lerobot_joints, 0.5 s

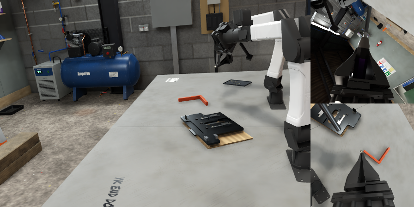R joints -27 -12 111 69 52 85, 345 -289 205, 42 47 -78, 89 -37 26, 2. L joints 61 2 96 1 105 34, 328 -140 323, 69 -71 -15, 55 65 -53, 30. Camera 276 1222 540, 25 -91 -32, -97 -23 -10
{"right_j1.pos": -26.8, "right_j2.pos": -11.9, "right_j3.pos": 111.0, "right_j4.pos": 69.2, "right_j5.pos": 52.5, "right_j6.pos": 84.6, "right_grip.pos": 2, "left_j1.pos": 61.0, "left_j2.pos": 1.6, "left_j3.pos": 95.8, "left_j4.pos": 1.5, "left_j5.pos": 105.2, "left_j6.pos": 34.5, "left_grip.pos": 40}

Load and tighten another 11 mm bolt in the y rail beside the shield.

{"right_j1.pos": -21.0, "right_j2.pos": -16.4, "right_j3.pos": 113.8, "right_j4.pos": 69.4, "right_j5.pos": 47.6, "right_j6.pos": 84.4, "right_grip.pos": 0, "left_j1.pos": 61.0, "left_j2.pos": 1.6, "left_j3.pos": 95.8, "left_j4.pos": 1.5, "left_j5.pos": 105.2, "left_j6.pos": 34.5, "left_grip.pos": 26}
